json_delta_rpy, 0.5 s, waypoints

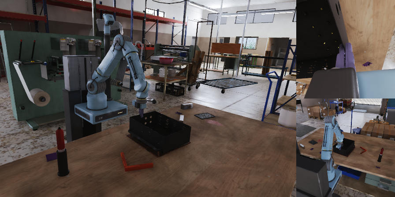R 504 54 110, 0 0 -100, -99 11 0, 1. Base. Camera 1325 -753 559, -66 70 -28, 72 70 4

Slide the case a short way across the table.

{"arm": {"position": {"x": -67.0, "y": -0.6, "z": 0.0}, "rotation": {"roll": -0.2, "pitch": 0.2, "yaw": 0.1}}}
